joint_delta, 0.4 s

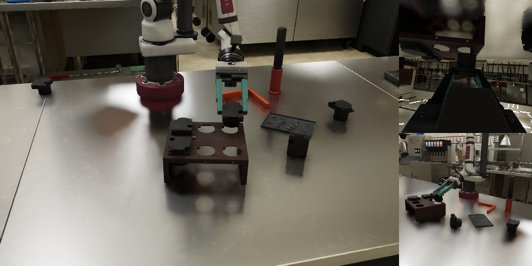R joints -36 36 130 -139 62 -30, 446 124 132, 85 -21 -49, 24 97 1, 50. Camera 1201 -133 531, -84 19 -51, 22 98 1

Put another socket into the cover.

R516522490479501509490
